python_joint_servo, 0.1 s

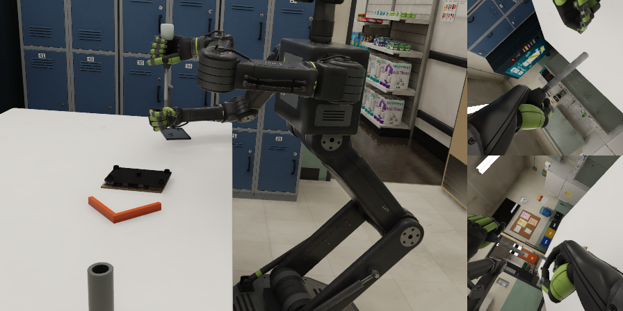R joints 16 44 -23 89 148 -59 1, 435 -157 161, -37 90 23, 93 38 0, 0, tips 18 41 106, 19 54 107, 7 44 64, -10 42 58, -22 41 52. L joints 93 5 -83 111 12 -92 -10, 514 -82 349, 93 38 -5, -37 92 14, 0, tips 35 -65 102, 20 -38 68, 5 -37 68, -9 -32 64, -22 -30 63. Torso joints 345. Base. Camera 553 1269 507, -22 -92 -31, -98 21 7
right.servo_j([0.272, 0.763, -0.393, 1.562, 2.587, -1.037, 0.017])
right.gripper.move(0.000)
right.move_thumb(0.018, 0.041, 0.106)
right.move_index(0.019, 0.054, 0.107)
right.move_middle(0.007, 0.044, 0.064)
right.move_ring(-0.010, 0.042, 0.058)
right.move_little(-0.022, 0.041, 0.052)
left.servo_j([1.615, 0.087, -1.452, 1.935, 0.202, -1.604, -0.177])
left.gripper.move(0.000)
left.move_thumb(0.035, -0.065, 0.102)
left.move_index(0.020, -0.038, 0.068)
left.move_middle(0.005, -0.037, 0.068)
left.move_ring(-0.009, -0.032, 0.064)
left.move_little(-0.022, -0.030, 0.063)
torso.move(0.345)
base.move(0.000, 0.000, 0.000)

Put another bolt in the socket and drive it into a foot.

right.servo_j([0.199, 0.728, -0.314, 1.622, 2.560, -0.968, 0.048])
right.move_thumb(0.018, 0.044, 0.104)
right.move_index(0.020, 0.051, 0.106)
right.move_ring(-0.010, 0.043, 0.058)
right.move_little(-0.021, 0.041, 0.052)
left.servo_j([1.641, -0.028, -1.483, 1.841, 0.212, -1.615, -0.133])
left.move_thumb(0.034, -0.068, 0.100)
left.move_index(0.021, -0.045, 0.055)
left.move_middle(0.005, -0.043, 0.057)
left.move_ring(-0.010, -0.043, 0.052)
left.move_little(-0.022, -0.041, 0.049)
torso.move(0.342)
